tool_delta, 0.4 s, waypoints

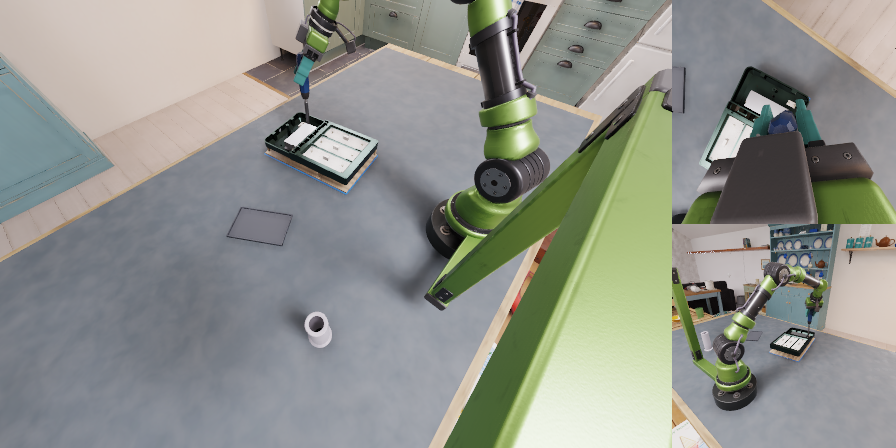R -102 336 719, -51 86 -3, -8 -1 100, 34. Camera 533, 0 84 55, 100 0 0

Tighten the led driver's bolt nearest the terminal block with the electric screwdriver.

R497498503500500500466
